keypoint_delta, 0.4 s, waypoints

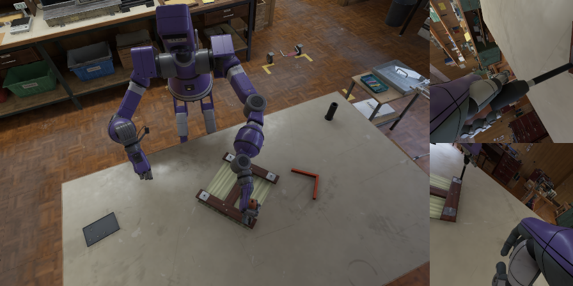R -342 946 567, -1 100 0, 45 0 -89, 5, tips 17 33 107, 18 61 108, 6 44 74, -10 40 66. L 134 936 356, 75 35 -57, 63 -9 77, 0, tips 65 -96 79, 21 -30 72, 5 -26 64, -11 -25 58. Base. Camera 1119, -4 79 61, 100 5 0

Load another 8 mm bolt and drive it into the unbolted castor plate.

R500500500498500504502500496t500500500i500500500m500500500r500500500 L499507500500501501500501501t499499501i500500497m500497496r500497496 B500500500
